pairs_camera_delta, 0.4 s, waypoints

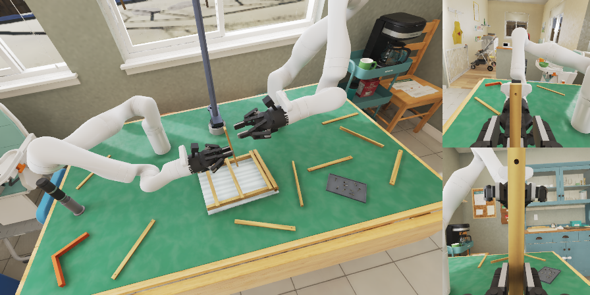R 20 17 762, 94 -33 -4, 22 73 -65, 15. L 73 -62 692, -94 34 5, -23 -74 63, 36. Camera 795, -10 -69 -72

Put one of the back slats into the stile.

R: position x=+1 y=-2 z=+0 rotation rx=+1.0 ry=+0.1 rz=-0.7 grip=-15
